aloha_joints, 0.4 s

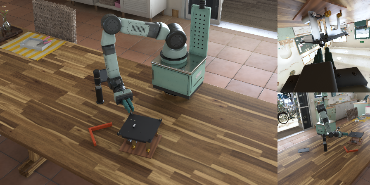R joints 48 66 15 118 81 66 -1, 425 -53 139, 53 83 -18, -84 54 0, 11. Camera 1577 808 1263, -67 -47 -58, -55 83 -4
[0.842, 1.155, 0.268, 2.056, 1.420, 1.147, -0.016, 0.12]

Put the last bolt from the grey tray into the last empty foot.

[0.862, 1.105, 0.261, 2.081, 1.397, 1.163, 0.011, 0.23]
